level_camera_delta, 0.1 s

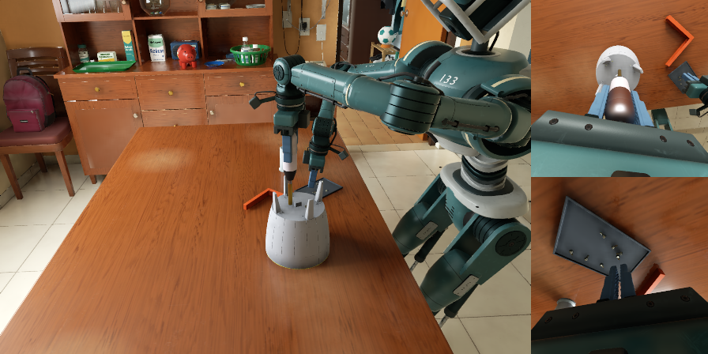R 141 675 1181, -15 99 1, -11 0 -99, 6. L 51 424 893, 1 100 0, 35 0 94, 36. Base. Camera 716, -1 48 88, 100 3 0

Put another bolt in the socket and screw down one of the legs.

R500503500500500500502 L500499500500500500464 B500500500
